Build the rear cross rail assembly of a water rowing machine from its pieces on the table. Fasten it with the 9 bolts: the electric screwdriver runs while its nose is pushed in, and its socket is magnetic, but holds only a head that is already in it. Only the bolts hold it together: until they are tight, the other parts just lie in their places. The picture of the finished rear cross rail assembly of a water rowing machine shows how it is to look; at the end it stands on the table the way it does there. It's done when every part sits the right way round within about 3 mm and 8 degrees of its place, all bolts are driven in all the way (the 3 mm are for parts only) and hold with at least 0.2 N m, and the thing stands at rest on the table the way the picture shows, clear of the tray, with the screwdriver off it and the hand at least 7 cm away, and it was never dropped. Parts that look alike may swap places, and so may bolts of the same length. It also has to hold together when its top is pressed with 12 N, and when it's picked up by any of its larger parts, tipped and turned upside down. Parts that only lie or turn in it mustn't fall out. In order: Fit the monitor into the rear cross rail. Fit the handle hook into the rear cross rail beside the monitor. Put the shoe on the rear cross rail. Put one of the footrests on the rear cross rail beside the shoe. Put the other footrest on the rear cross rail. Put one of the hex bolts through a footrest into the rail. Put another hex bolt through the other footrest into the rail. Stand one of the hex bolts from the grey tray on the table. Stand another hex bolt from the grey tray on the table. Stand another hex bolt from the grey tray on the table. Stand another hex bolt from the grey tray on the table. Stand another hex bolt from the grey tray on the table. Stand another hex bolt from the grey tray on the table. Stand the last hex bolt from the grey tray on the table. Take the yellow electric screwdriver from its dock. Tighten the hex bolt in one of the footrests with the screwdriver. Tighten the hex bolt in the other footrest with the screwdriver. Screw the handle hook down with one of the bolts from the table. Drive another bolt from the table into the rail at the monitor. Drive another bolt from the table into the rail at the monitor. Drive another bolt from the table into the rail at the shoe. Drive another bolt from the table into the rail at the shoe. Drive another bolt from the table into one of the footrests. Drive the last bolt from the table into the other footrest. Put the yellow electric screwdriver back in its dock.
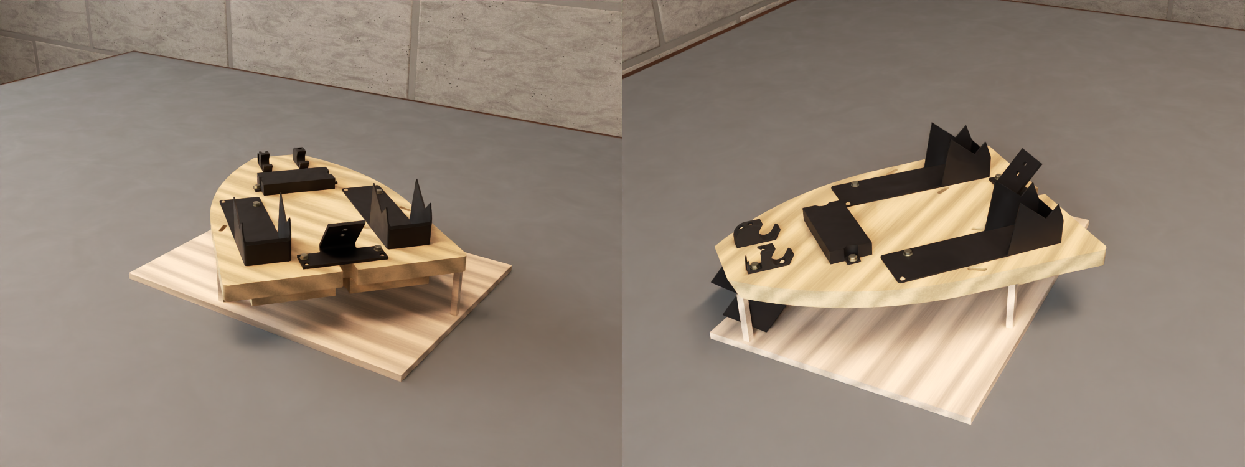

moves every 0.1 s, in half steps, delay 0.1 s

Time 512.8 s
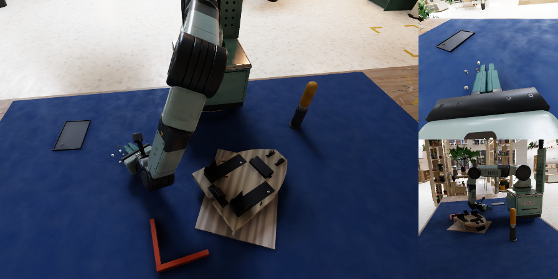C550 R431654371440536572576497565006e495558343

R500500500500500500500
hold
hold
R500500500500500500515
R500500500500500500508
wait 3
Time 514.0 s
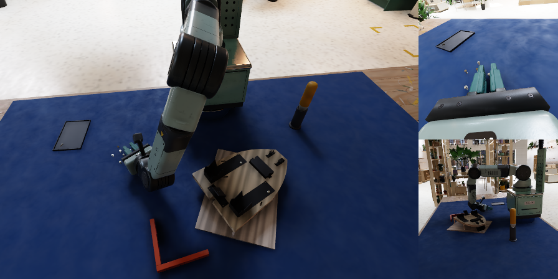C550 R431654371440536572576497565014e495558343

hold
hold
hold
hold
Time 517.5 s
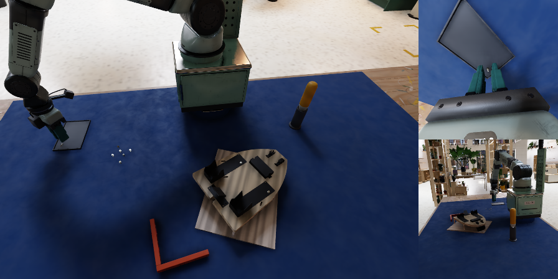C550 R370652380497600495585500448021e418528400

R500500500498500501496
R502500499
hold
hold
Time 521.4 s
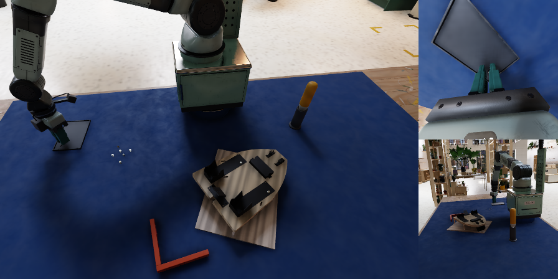C550 R371656379497600495586500449011e417531399

R500510500500500500489
hold
hold
hold
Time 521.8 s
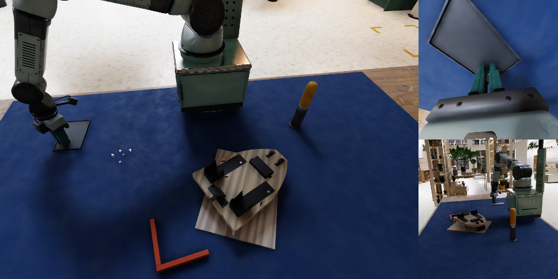C550 R371658379497600495586500450006e416532399

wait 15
R500498500
R503482498502498499500
R509464493505494496500
R532456480517480492500
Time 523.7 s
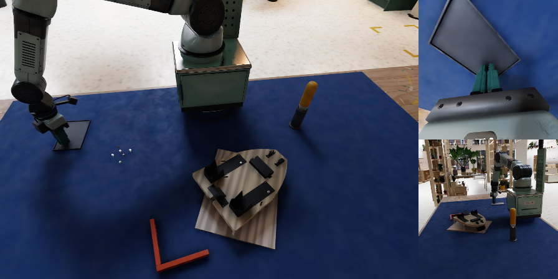C550 R372654378498600497587500451006e418530398

R558458464530466486500
R574468455542456485500
R581478454549450487500e568510398
R583488460549450492500
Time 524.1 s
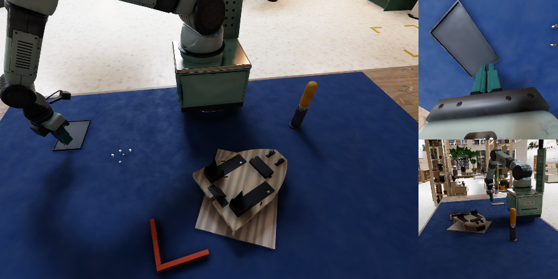C550 R384647371505598520597501475006e430528380

R581490461550448496500
R581492461551448500500
R580494465551450506500
R576494471549450510500
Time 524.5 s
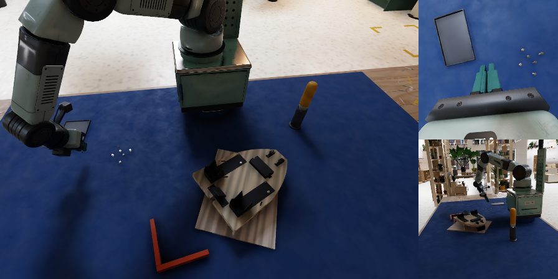C550 R404645362489581557598501518006e450534360

R576494473548448513500
R577496478548448518500
R572500481544450524500
R574512480541450526500
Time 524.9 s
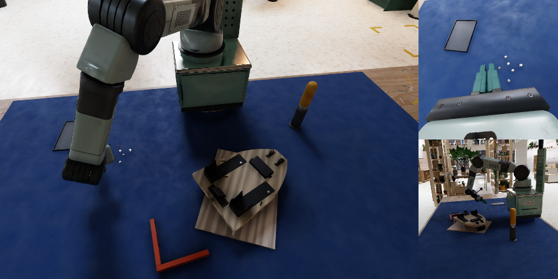C550 R418644357459559570587501549006e477543347

R566524484535454526500
R544536491522468518500
R525542496510484510500
R506528498
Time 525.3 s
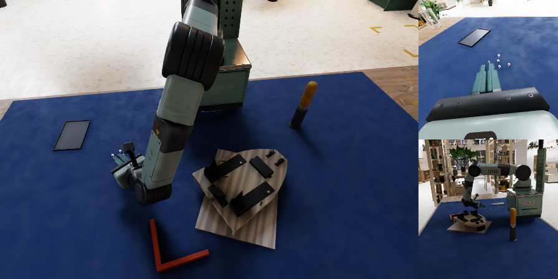C550 R430651354432534565569501572006e496558343

R502510499500500500500
R500502500
hold
hold
hold
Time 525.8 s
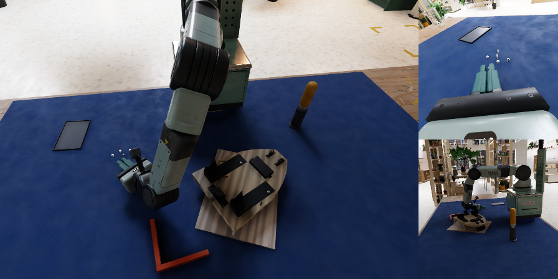C550 R430652354432534565569501572006e496559343

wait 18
R500506500
R500510500502498499500
R500510500
R500506500500500500500
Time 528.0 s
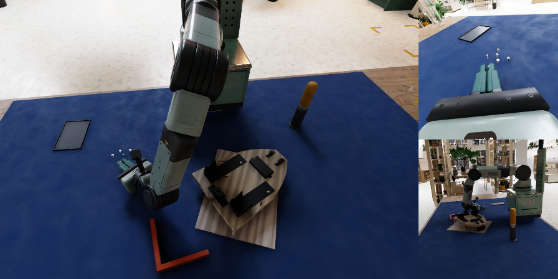C550 R430654354431534564568500573006e496561343

hold
hold
R500500500
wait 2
R500500500500500500514
R500500500500500500508
hold
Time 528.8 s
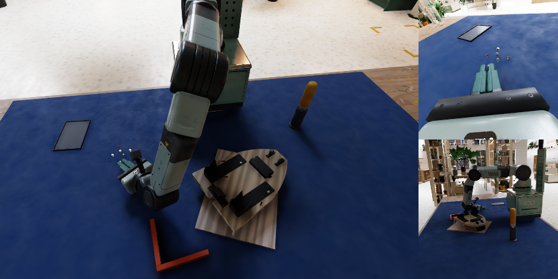C550 R430654354432534564569500573017e495561343

hold
hold
hold
hold
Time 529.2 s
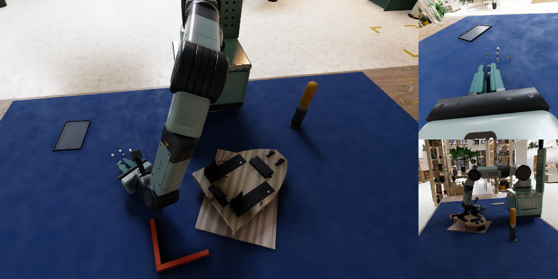C550 R430654354432534564569500573014e495561343

hold
hold
hold
hold
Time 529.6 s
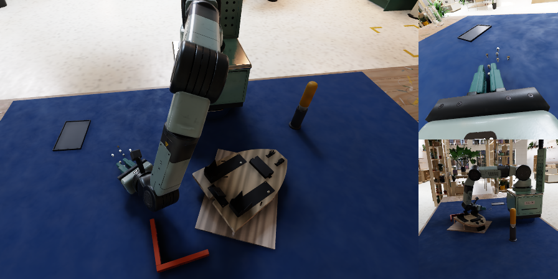C550 R430654354432534564569500573014e495561343

hold
hold
hold
hold
